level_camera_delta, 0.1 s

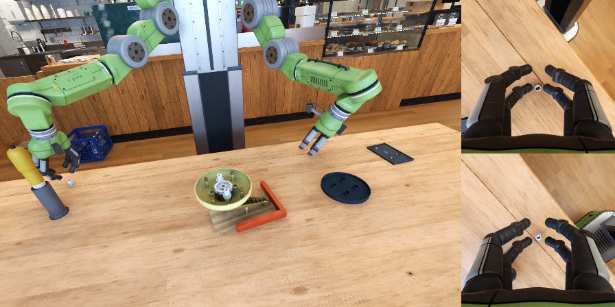R -579 382 567, -26 95 16, 52 0 85, 23, tips 19 -19 147, 18 19 147, -18 19 146, -18 -19 147. L 245 406 659, -39 88 25, 53 -1 85, 19, tips 18 18 146, 18 -18 146, -18 -17 146, -18 17 146. Base. Camera 437, -4 53 85, 100 7 0

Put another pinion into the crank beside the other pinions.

R500500500500500500501t500501500i500499500m500499500r500501500 L500500500500500500488t500495498i500508497m500507497r500493498 B500500500
